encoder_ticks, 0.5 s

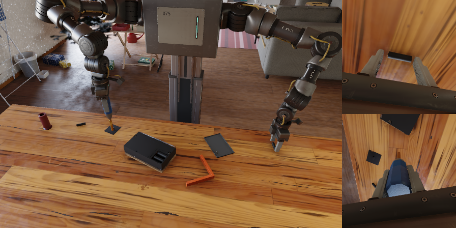R joints 111 36 -125 119 -63 5 -122, 461 -270 261, -1 0 -100, 94 34 0, 34. L joints 69 72 -123 103 -39 -16 34, 308 512 22, 0 0 -100, 99 16 0, 62. Torso joints 827. Base. Camera 1241 190 892, -77 -17 -62, -20 98 -2
3311,2459,626,3400,1336,2102,665,34,2837,2871,647,3220,1608,1863,2431,62,827,0,0,2048

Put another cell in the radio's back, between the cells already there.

3313,2460,627,3401,1335,2103,667,0,2836,2871,648,3221,1609,1862,2431,23,828,0,0,2048
